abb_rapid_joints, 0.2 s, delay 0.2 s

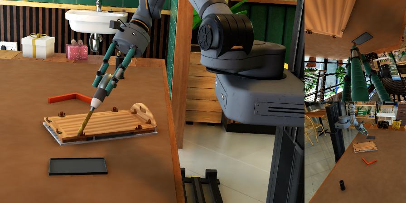R joints -47 112 48 87 13 86 -23, 466 -114 175, 40 53 -75, -90 8 -42, 37. Torso joints 754. Base. Camera 337 1227 528, -1 -96 -28, -100 -1 6
MoveAbsJ [-46.8,111.7,48.4,86.7,13.1,85.6,-23.2], vmax, fine, tool0;
g_MoveTo 36.7;
Set_torso [753.9];
Set_base [0.0,0.0,0.0];

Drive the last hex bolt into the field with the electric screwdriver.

MoveAbsJ [-41.7,103.6,41.9,79.4,0.9,84.9,-10.4], vmax, fine, tool0;
g_MoveTo 19.7;
Set_base [0.0,-0.2,0.0];
